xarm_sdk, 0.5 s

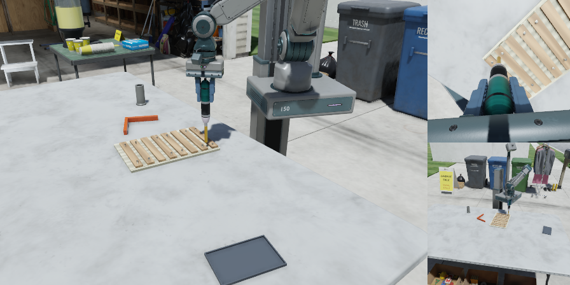R 256 -379 187, -1 0 -100, -36 -93 0, 30. Base. Camera 1304 -560 556, -88 17 -44, 20 98 0
arm.set_servo_cartesian([256.1, -378.6, 186.9, 179.9, 0.4, -20.8])
arm.set_gripper_position(229)
base.move(0.0, 0.0, 0.0)

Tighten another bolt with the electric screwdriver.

arm.set_servo_cartesian([259.7, -390.0, 186.0, 180.0, -0.1, -20.8])
arm.set_gripper_position(0)
